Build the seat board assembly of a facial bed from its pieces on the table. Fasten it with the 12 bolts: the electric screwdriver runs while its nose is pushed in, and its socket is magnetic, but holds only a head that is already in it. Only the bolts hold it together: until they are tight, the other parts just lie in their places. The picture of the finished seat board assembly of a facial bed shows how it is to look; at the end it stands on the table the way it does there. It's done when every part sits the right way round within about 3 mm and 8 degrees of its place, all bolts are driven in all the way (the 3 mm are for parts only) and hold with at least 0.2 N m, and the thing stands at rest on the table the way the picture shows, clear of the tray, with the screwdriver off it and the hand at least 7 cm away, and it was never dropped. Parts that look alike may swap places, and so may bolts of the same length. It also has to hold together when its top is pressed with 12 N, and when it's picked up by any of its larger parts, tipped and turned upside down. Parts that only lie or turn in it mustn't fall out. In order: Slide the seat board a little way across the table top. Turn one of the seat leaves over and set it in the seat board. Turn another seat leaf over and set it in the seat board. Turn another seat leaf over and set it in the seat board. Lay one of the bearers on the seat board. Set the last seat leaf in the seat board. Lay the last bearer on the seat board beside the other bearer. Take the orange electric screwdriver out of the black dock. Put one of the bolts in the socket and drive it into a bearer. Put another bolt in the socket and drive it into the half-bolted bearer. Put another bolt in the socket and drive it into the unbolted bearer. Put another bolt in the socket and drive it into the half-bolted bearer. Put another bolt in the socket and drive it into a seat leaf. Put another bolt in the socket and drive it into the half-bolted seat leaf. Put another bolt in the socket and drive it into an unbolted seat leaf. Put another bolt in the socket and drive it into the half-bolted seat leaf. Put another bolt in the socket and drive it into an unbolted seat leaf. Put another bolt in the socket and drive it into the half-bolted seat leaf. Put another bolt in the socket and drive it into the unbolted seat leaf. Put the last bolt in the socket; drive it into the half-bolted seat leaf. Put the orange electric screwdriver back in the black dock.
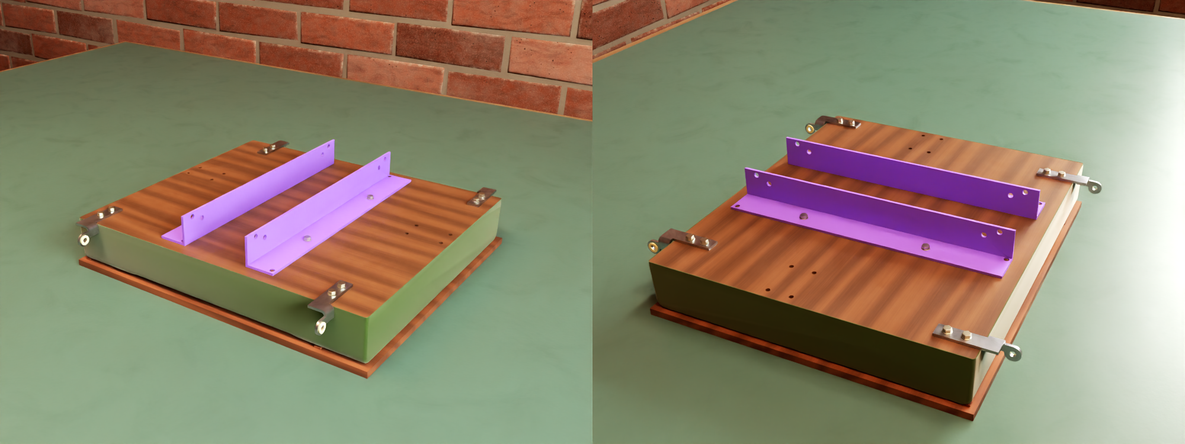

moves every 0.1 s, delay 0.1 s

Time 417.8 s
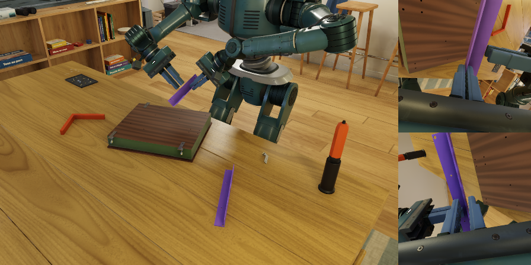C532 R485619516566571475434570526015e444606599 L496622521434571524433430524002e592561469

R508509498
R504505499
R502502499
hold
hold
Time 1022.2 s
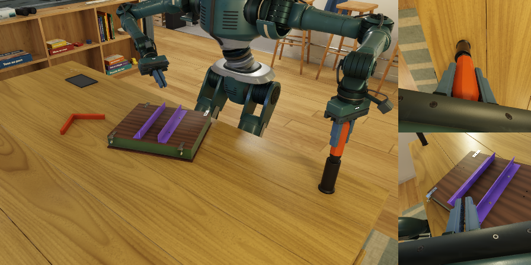C532 R466631544542550424412500452005e418588654 L596626438501600498414500450030e633568502

L500477500
L499468501
L500467501
L500467500
L501468499
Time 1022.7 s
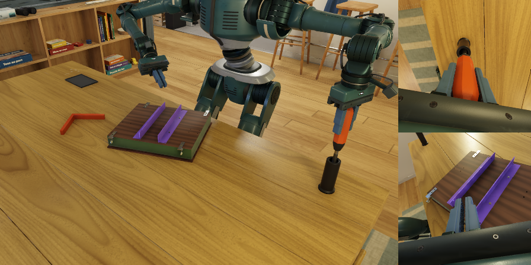C532 R467631544542550424412500452005e418588654 L596614438501600499414500450030e633568502

L502467496
L503469494
L504477492500499500500
L504486493
L502493496
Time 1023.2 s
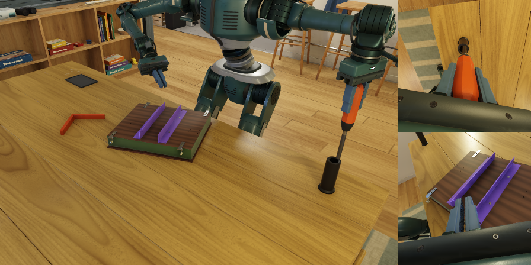C532 R467631544542550424412500452005e418588654 L597598435501600499414500449030e631565499

hold
hold
hold
hold
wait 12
L499501501
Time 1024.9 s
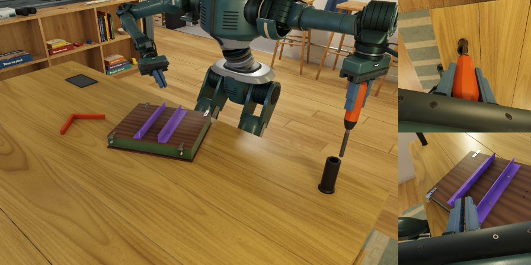C532 R467631544542550424412500452005e418588654 L598597434501600499414500449030e630564498

L499505503
L498512507
L497517509
L497522509
L497526507
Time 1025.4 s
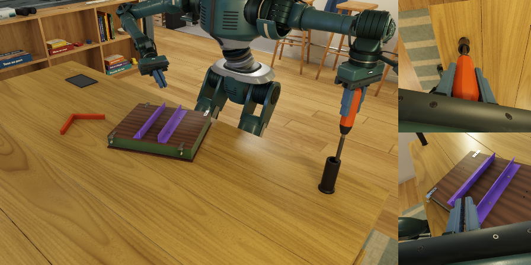C532 R467631544542550424412500452005e418588654 L597603437501600499414500449030e632566500

L498530504
L500532502
L501530501
L500526501
L500520501500501500500
